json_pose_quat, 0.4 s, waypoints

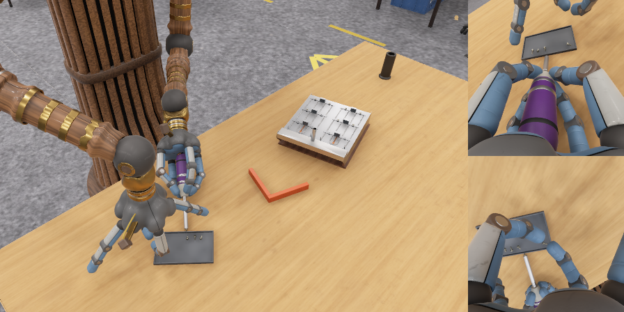R 710 -403 818, 0 0 -100, -99 17 0, 12, tips 0 -16 162, 146 0 157, 0 16 162, -146 0 158. L 620 -239 809, 75 -52 -41, -34 -84 43, 19, tips 0 20 177, 21 0 178, 1 -19 177, -17 0 178. Base. Camera 1260 -660 1630, -53 51 -68, 69 72 0
{"right": {"position": [0.710, -0.403, 0.818], "rotation": [0.003, 0.646, -0.763, 0.001], "gripper": 0.012, "thumb": [0.000, -0.016, 0.162], "index": [0.146, 0.000, 0.157], "middle": [0.000, 0.016, 0.162], "ring": [-0.146, 0.000, 0.158]}, "left": {"position": [0.620, -0.239, 0.809], "rotation": [0.282, 0.838, -0.048, 0.464], "gripper": 0.019, "thumb": [0.000, 0.020, 0.177], "index": [0.021, 0.000, 0.178], "middle": [0.001, -0.019, 0.177], "ring": [-0.017, 0.000, 0.178]}, "base": [0.000, 0.000, 0.000]}

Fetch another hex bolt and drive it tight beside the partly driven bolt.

{"right": {"ring": [-0.147, 0.000, 0.157]}, "left": {"position": [0.620, -0.240, 0.809], "rotation": [0.288, 0.839, -0.035, 0.459], "gripper": 0.004, "thumb": [0.003, 0.003, 0.167], "index": [-0.011, 0.002, 0.155], "middle": [0.003, 0.005, 0.161], "ring": [0.003, -0.001, 0.166]}}
